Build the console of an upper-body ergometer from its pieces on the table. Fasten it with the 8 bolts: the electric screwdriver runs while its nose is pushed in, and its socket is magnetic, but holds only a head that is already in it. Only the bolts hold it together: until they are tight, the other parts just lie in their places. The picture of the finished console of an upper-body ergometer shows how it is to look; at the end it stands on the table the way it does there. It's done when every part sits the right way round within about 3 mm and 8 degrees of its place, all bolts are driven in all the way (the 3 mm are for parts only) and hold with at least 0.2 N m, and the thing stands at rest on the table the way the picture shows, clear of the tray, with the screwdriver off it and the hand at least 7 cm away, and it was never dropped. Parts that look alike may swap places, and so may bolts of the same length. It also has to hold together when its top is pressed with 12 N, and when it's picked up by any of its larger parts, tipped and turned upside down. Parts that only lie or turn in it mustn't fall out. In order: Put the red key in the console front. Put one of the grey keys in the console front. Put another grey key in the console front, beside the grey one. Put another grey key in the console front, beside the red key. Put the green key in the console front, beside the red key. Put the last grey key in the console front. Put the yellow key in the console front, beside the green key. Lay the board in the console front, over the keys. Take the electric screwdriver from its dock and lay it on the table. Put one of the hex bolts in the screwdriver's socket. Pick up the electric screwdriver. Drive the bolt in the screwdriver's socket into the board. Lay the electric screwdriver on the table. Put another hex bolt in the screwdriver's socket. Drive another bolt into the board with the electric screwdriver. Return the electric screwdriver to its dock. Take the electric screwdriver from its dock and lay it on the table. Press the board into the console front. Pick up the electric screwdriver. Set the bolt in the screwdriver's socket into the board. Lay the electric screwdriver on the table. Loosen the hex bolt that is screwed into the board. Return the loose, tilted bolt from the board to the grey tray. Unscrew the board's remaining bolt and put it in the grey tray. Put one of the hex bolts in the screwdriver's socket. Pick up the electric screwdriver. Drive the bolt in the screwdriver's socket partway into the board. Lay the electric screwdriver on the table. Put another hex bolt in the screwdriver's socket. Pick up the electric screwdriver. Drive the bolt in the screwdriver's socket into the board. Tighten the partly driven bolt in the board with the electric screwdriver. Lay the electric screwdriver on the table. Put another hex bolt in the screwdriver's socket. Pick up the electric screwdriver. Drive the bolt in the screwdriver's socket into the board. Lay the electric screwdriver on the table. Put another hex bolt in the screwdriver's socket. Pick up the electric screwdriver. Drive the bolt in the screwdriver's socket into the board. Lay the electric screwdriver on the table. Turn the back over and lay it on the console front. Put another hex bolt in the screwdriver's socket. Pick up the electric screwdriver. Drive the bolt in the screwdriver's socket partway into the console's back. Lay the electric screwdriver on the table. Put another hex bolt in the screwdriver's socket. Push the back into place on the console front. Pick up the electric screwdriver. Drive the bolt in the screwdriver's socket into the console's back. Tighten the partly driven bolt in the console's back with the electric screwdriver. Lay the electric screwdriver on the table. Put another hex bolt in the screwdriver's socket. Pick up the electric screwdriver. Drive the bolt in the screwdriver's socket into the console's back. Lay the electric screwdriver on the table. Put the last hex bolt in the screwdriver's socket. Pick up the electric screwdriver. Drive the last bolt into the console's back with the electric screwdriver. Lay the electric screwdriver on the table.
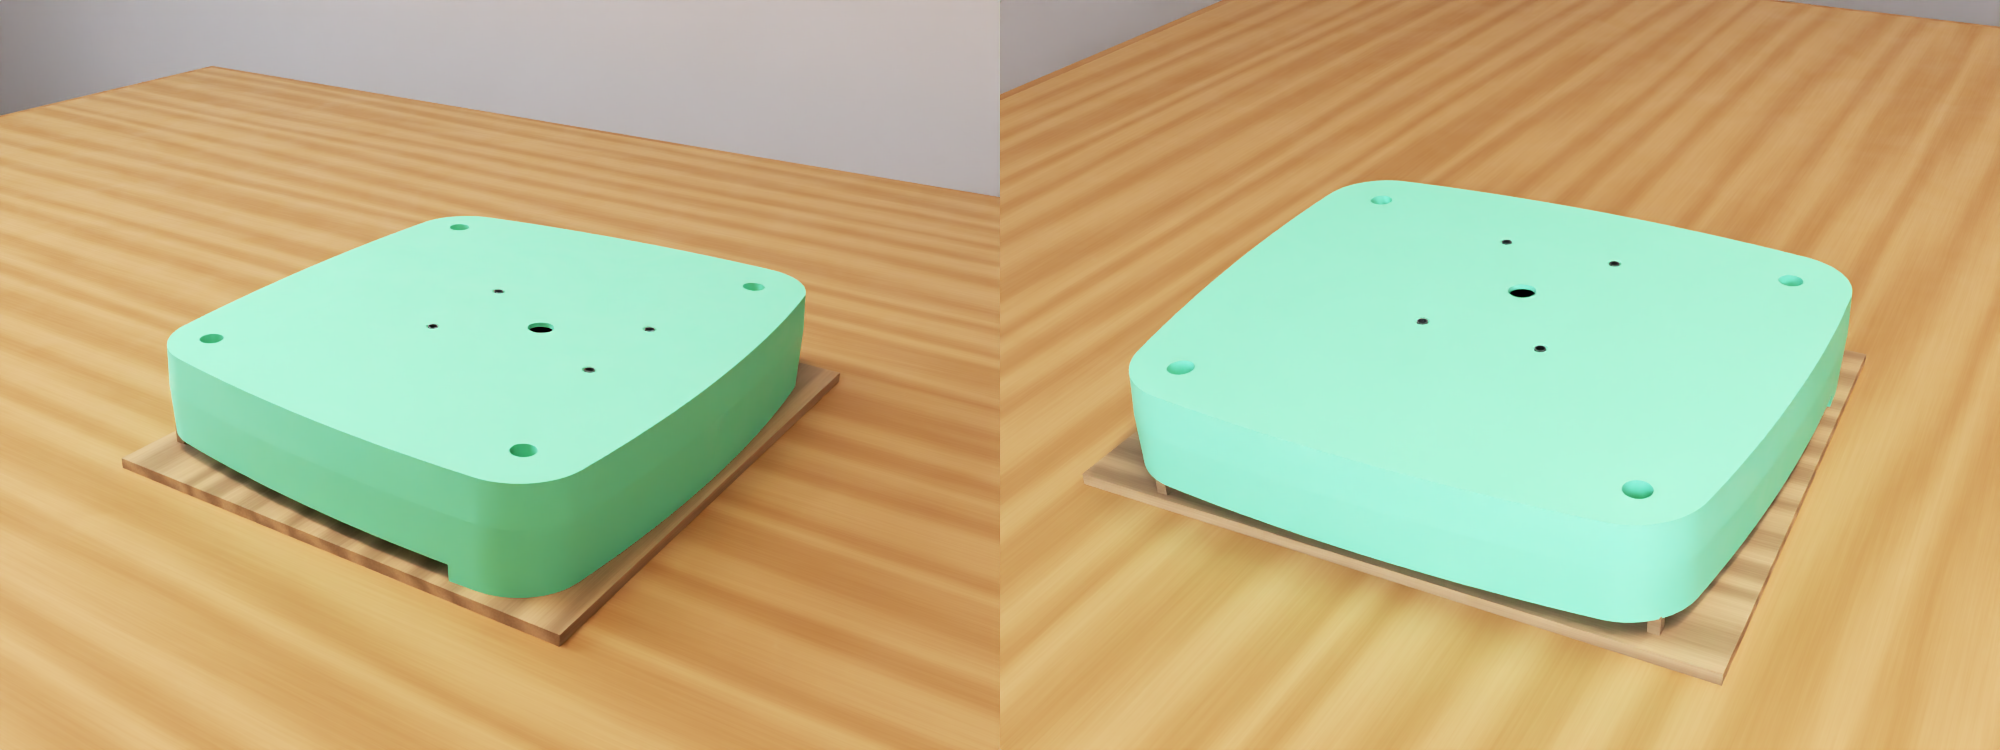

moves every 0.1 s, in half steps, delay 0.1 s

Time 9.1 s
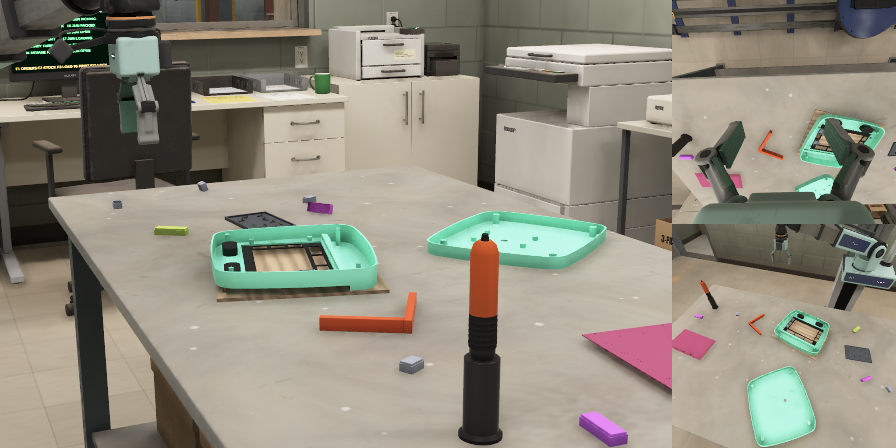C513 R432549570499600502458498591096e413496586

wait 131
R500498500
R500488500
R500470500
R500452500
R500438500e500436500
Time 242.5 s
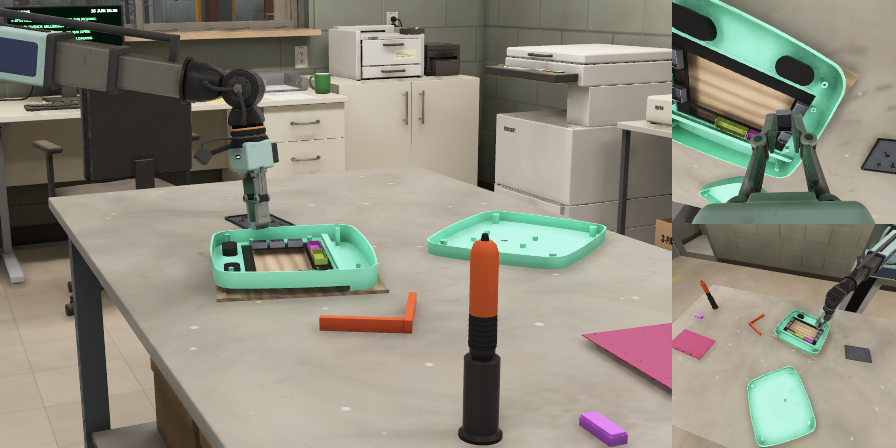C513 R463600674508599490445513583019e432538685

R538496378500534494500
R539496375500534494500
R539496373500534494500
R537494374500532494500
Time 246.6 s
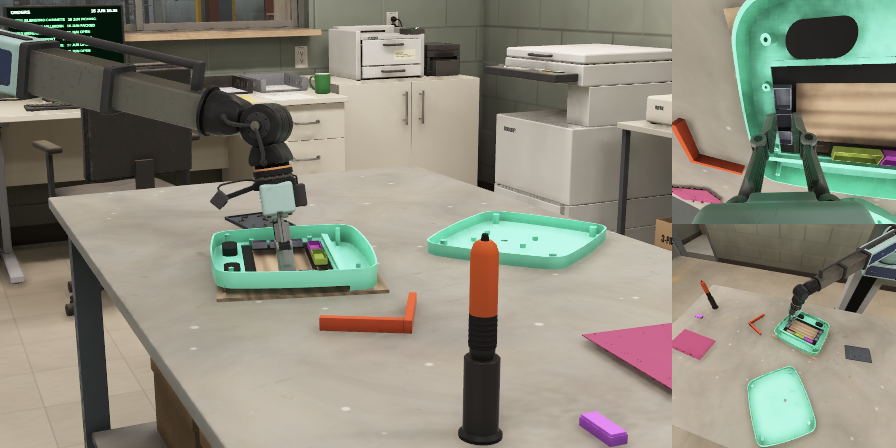C513 R477610629511599487486514598019e447547647

R497500503
R497500503
R499502503501500504500
R500502500508500510500
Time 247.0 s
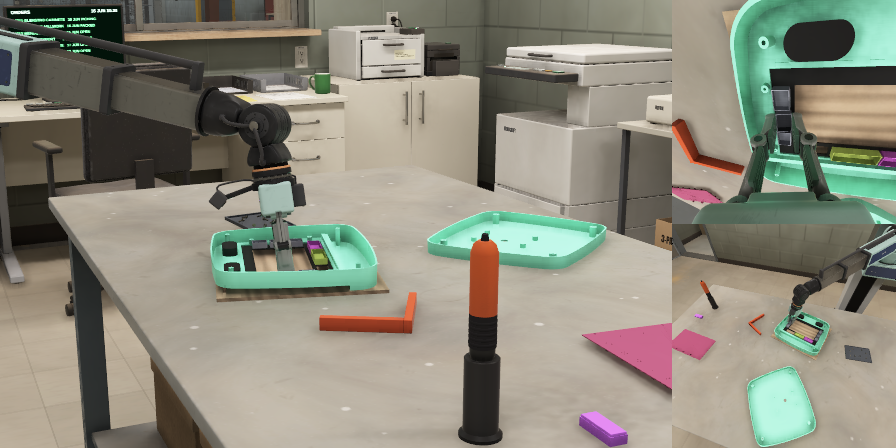C513 R476610629511599487486514598019e446547647

R502504499514500514500
R501506497517500517500
R503506497517500517500
R503506497517500515500
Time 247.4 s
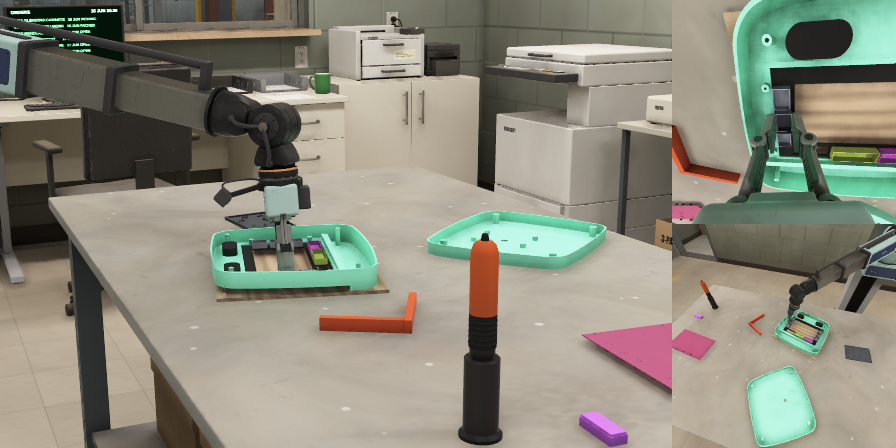C513 R476611629504600495485506599019e450547644

hold
R502502499506500504500
R500502500
hold
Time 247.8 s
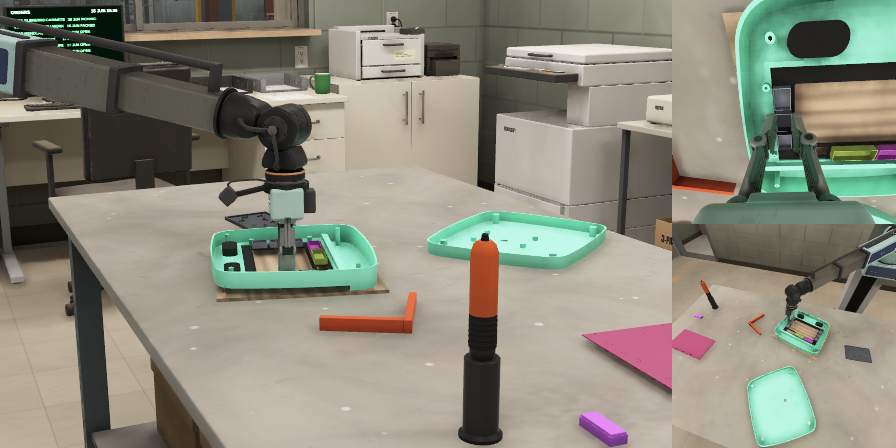C513 R477611629498600501485499599019e455547640

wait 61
R500502500500500500514
R500502500500500500509
hold
hold
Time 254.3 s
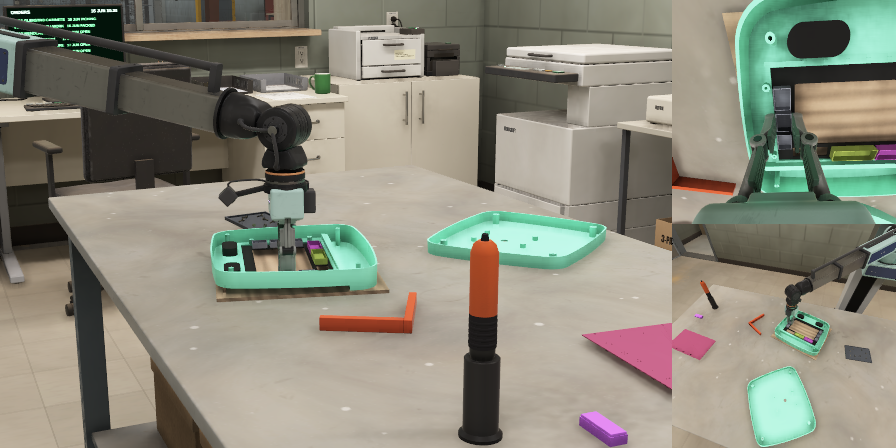C513 R477611629498600501485499599028e455548640

R502498499
R502484499
R500464500
R499434498
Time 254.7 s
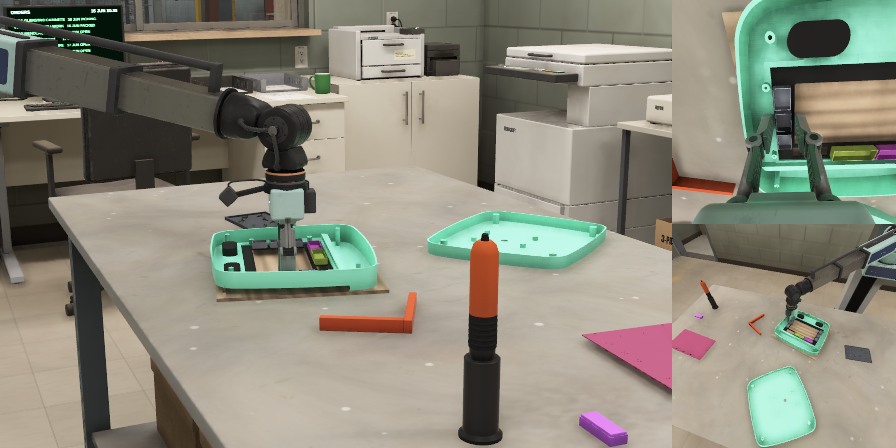C513 R477611629498600501485499599028e455547640

R499408498
R501392497
R501382497
R501380497
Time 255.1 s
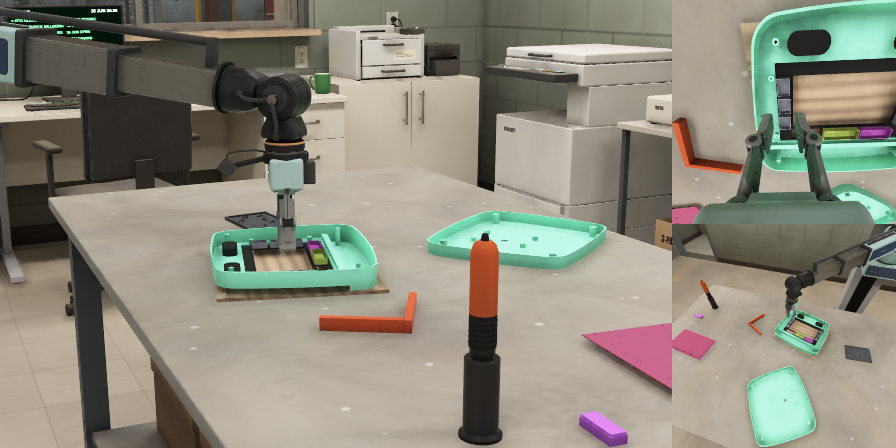C513 R477597628498600501485499599028e455535640

R502380499
R500380500
R498380501
R498380501
